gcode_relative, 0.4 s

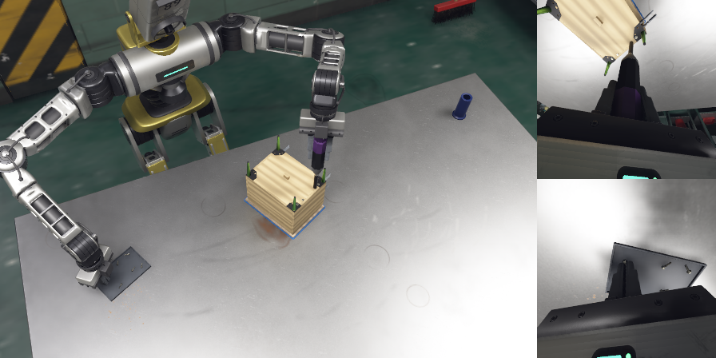R 412 -430 775, 0 0 -100, -68 74 0, 2. L 537 205 1074, 24 -19 -95, 62 78 0, 34. Base. Camera 1176 -326 2148, -49 29 -82, 52 85 -1

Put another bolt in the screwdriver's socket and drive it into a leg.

T1 G91 G1 X0.0 Y0.0 Z0.0 A0.0 B0.0 C0.0 S0.3
T2 G91 G1 X-0.3 Y0.1 Z-1.3 A0.0 B0.0 C0.0 S23.6
